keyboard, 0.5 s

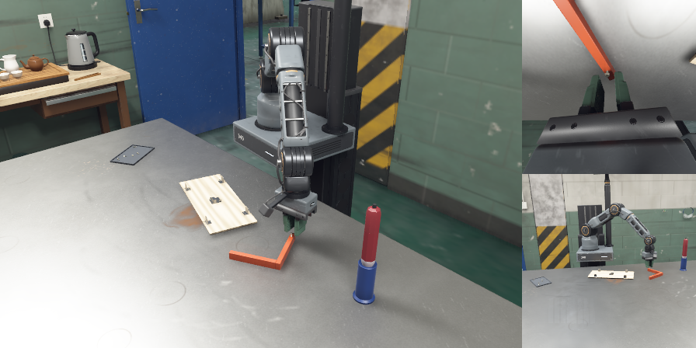R 77 675 983, 0 100 1, -79 -1 61, 20. Base. Camera 1477, -1 47 88, 100 2 0

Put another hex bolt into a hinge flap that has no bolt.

> x8
